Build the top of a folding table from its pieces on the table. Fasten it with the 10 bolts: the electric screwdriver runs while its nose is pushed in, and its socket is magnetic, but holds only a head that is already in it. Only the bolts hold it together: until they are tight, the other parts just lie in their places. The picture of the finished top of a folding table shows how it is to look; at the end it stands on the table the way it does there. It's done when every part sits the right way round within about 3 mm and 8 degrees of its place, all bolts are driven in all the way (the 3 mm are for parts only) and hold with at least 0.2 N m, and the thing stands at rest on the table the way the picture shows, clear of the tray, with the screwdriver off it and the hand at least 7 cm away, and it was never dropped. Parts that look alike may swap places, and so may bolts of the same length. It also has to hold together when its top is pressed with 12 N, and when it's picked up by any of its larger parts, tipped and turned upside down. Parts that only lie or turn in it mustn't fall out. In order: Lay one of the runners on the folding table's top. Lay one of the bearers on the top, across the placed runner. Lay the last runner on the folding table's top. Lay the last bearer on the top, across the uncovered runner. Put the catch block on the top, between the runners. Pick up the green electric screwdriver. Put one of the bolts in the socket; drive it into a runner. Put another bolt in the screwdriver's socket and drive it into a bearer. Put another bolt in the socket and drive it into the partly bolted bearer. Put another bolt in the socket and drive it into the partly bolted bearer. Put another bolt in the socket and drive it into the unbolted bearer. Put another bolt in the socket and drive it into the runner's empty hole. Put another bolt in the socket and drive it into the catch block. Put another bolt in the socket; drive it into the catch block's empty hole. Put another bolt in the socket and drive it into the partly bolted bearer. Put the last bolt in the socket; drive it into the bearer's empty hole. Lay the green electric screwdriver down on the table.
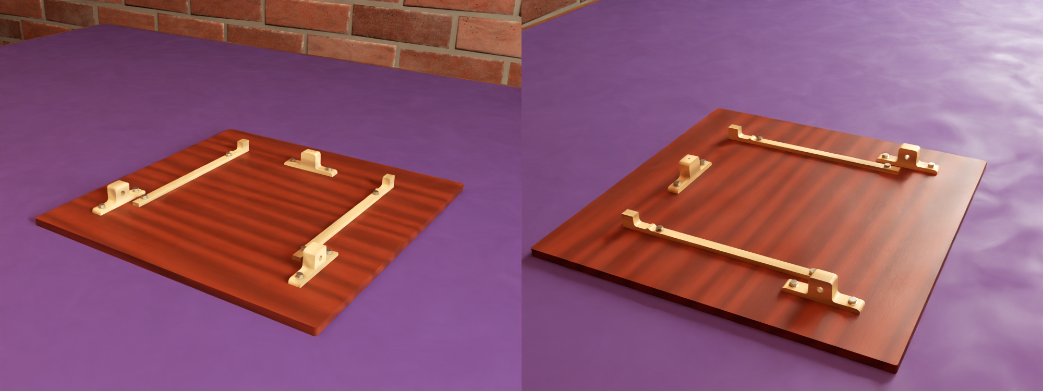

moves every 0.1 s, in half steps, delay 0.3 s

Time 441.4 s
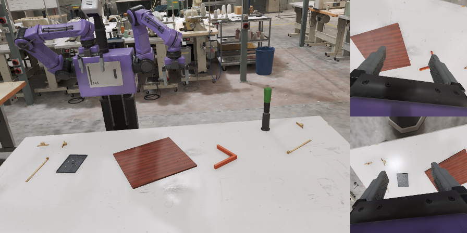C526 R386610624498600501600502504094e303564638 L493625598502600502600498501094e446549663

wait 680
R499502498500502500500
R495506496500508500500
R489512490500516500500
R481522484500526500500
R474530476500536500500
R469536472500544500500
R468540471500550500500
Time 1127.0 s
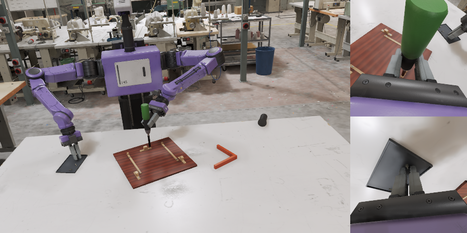C526 R367701560517595476578502563010e304615632 L452665573444547432423500563031e547610654

hold
hold
hold
hold
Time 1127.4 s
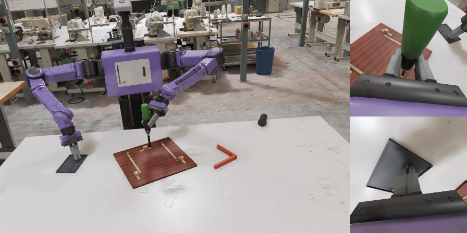C526 R367701560517595476578502563002e304615632 L452665573444547432423500563031e547610654

R500496500
R500486500
R500474500
R500464500
R500464500
R500468500
R500478500
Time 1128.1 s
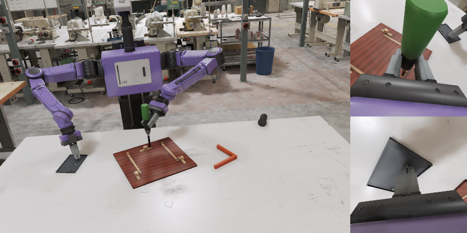C526 R367698560517595476578502563002e303615633 L451666572444547432423500563031e547610654

hold
hold
hold
hold
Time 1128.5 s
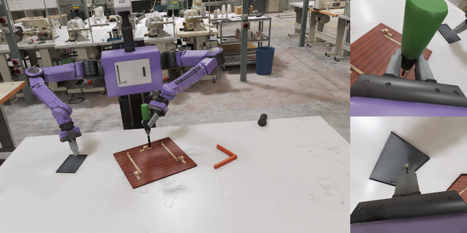C526 R367694560517595475578502563002e303614635 L451665573444547432423500563031e547610654

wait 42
R500490500 L500502500
R501474502 L498510501
R513464506507506500500e504496495 L498514501
R533462512518514503500 L498516501
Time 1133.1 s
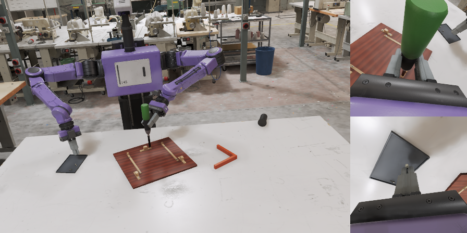C526 R367693560517595476578502563002e303614635 L451666572444547432423500563031e547610654

R553472517528522504500 L500516500
R568482519535526504500 L502514499
R575494522540528504500 L502512499
R579500524542530502500e570464423
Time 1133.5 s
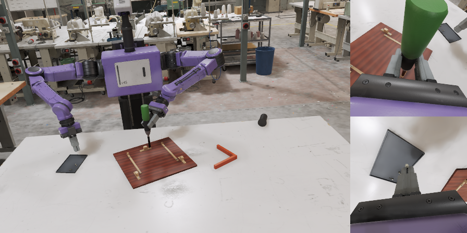C526 R370688561515597481581499558002e305612632 L451667573444547431423501563031e547611654

R582502527542532502500
R584502525543532504500
R584502525543532504500 L502510499
R586500524542530502500 L502512499
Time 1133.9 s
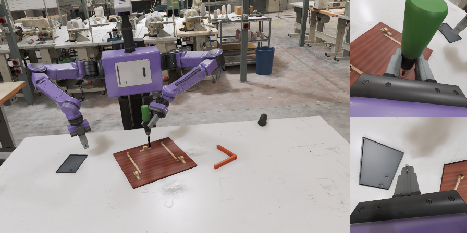C526 R382688565512599500590489543002e315605620 L451667573444547431423501563031e547612654

R585500523542530502500e578496444
R586498522542530502500 L499512498
R586498522543532501500 L499512498
R586500522543532501500 L499514498
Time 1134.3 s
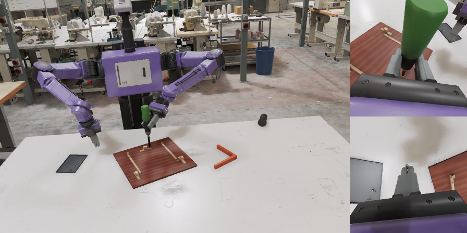C526 R395688569511597521596484524002e328602610 L451667573444546431423501564031e547612654

R586500522542532502500
R585500520542532502500e572526467
R585498520542532502500
R584496518542532502500
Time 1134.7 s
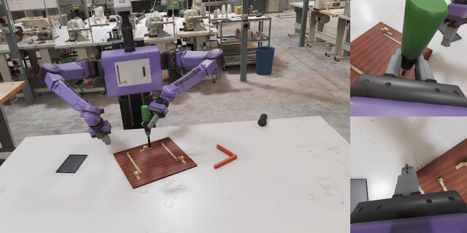C526 R408688572515590540598482503002e340603603 L451668573444547431423501563031e547612654

R586494517542532502500
R586492517543532504500
R586494517543532504500 L500514500
R586494517542530502500e558546487
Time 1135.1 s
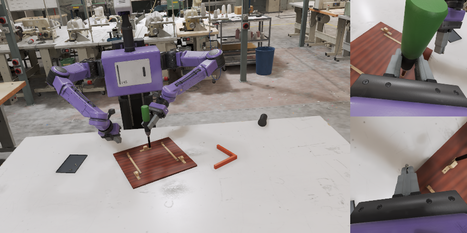C526 R421688575522580556597486483002e351608599 L451668573444547431423501563031e547612654

R581502516539528502500
R572514514534526502500 L499514498
R554532511526520500500
R535550507516514499500
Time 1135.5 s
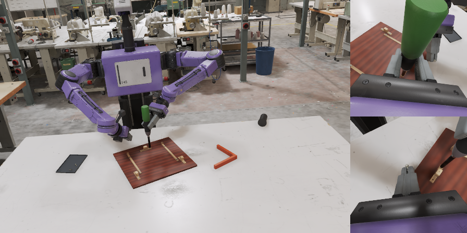C526 R435688579531565570593495463002e361614597 L451668573444546431423501563031e548613654

R518558503
R507554500
R503542501
R500532500
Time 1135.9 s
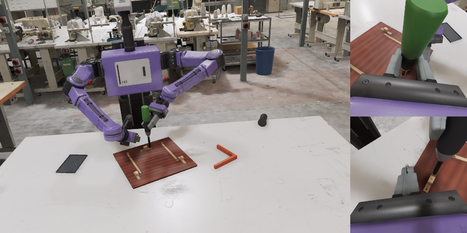C526 R440694580536558573590499456002e367622596 L451668573444546431423501563031e547613654

R499522498
hold
hold
hold
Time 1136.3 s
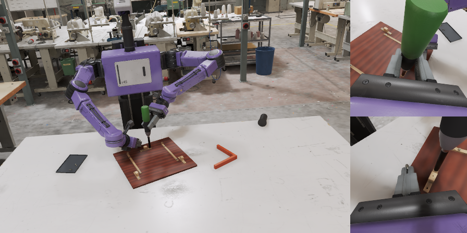C526 R441699580537558573589499455002e369625596 L451668573444546431423501563031e547613654

hold
hold
hold
hold
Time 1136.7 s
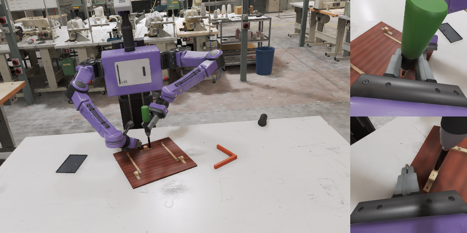C526 R441699580537558573589499455002e369625596 L451668573445546431422501563031e547613654

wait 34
L501508497503498501500
L501504497503496501500
L502492499503494501500
L500476500
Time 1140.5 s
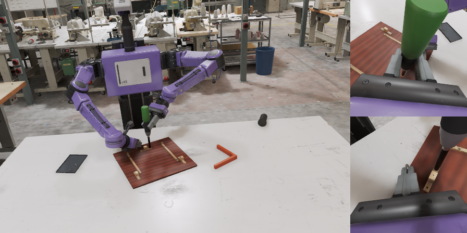C526 R441699580537558573589499455002e369625596 L451668573444546431423501563031e547613654

R499500498 L500462500
R499488498 L500446500
R500476500 L500438500
R498464501 L500444500
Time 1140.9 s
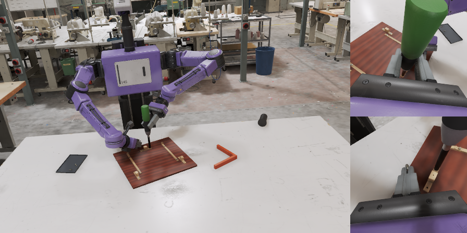C526 R441699580537557573590499455002e369625597 L451667573446547430421500561031e547611654

R498466501 L499456503
hold
hold
hold
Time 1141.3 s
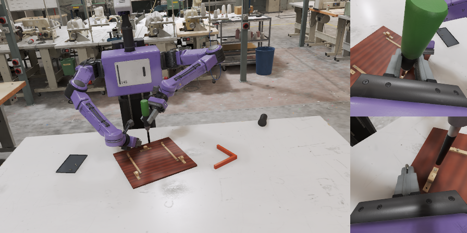C526 R441696580537558572589499455002e367622596 L451658573446547430421500561031e547604655

hold
L500498500
hold
hold
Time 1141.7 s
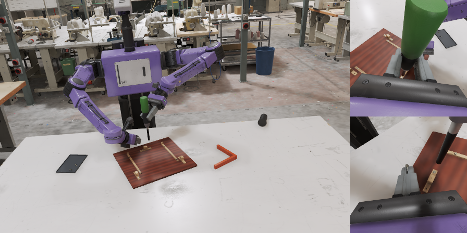C526 R441694580537558573589499455002e367621596 L452656573446547430421500561031e547603656

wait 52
R500498500 L498496501
R500488500 L497486499
R496476498502502499500 L493474500
R481464488505508497500 L476462496500494500500
R463460474508516495500 L456454494499490498500
R445462461512526493500e434496503 L431448491499484498500
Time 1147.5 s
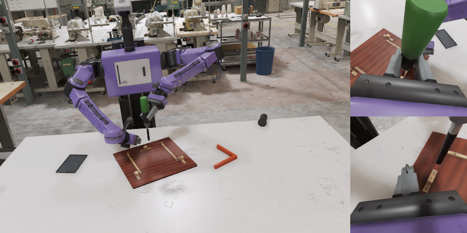C526 R441693580537558573589499455002e367620596 L451655572446547430421500561031e547602656

R435468456514530492500 L415444489500480500500
R434474458514530492500 L407442490498476501500
R442478463511528491500 L405444491498476501500
R455484474509522492500 L412450491498476501500
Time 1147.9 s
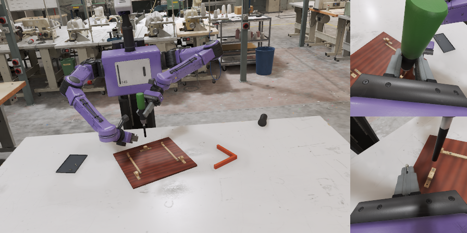C526 R435688576545554571585499447002e358619597 L445649571450548428418500557031e540597649

R468488480507516496500 L420458493498480501500
R481492488505508497500 L437482494498484501500
L455506495500488500500
L475522497
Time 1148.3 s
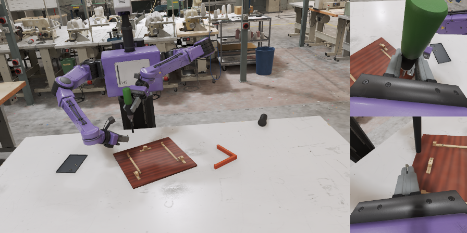C526 R426684570557547567576499436002e350619598 L431641569460548422411500546031e526590640

R500500500 L488526500
hold
L499510503
R500498500
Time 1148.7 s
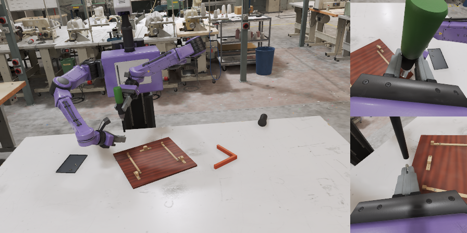C526 R425684569559546566575499434002e349620598 L423641568465548419408500540031e519590635

hold
hold
hold
hold
